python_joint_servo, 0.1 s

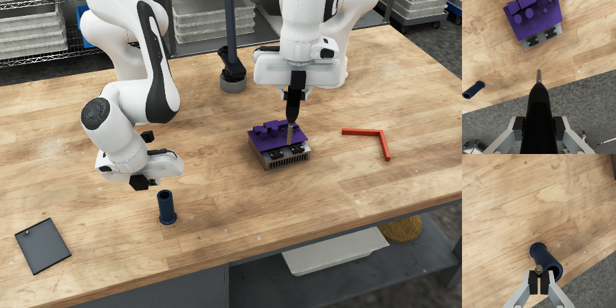R joints -2 12 -5 137 28 44 -7, 524 -386 124, -11 33 -94, 40 88 26, 3. L joints 20 8 20 113 -6 56 23, 527 -15 313, 8 -2 -100, 34 94 0, 34. Camera 1307 -427 917, -70 22 -68, 30 95 0
right.servo_j([-0.043, 0.206, -0.089, 2.389, 0.486, 0.774, -0.129])
right.gripper.move(0.003)
left.servo_j([0.345, 0.140, 0.353, 1.971, -0.096, 0.969, 0.399])
left.gripper.move(0.034)

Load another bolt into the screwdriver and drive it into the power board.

right.servo_j([-0.014, 0.224, -0.053, 2.359, 0.611, 0.859, 0.078])
right.gripper.move(0.005)
left.servo_j([0.354, 0.164, 0.355, 1.964, -0.106, 0.950, 0.414])
left.gripper.move(0.000)
